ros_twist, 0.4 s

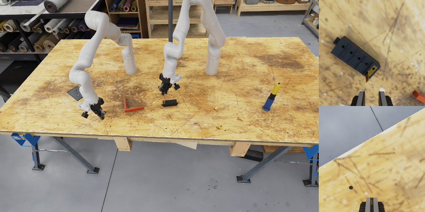R 631 -400 79, -1 8 -100, -48 -87 -6, 0. L 437 -17 120, -1 -18 -98, 77 -63 10, 18. Camera 1360 71 965, -68 -10 -73, -8 99 -5

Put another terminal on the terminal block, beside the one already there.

right_twist: {linear: {x: -0.096, y: 0.148, z: 0.063}, angular: {x: 0.34, y: 0.19, z: -1.21}}
right_gripper: {position: 0.000}
left_twist: {linear: {x: 0.006, y: 0.003, z: 0.034}, angular: {x: -0.30, y: 0.32, z: 1.27}}
left_gripper: {position: 0.018}
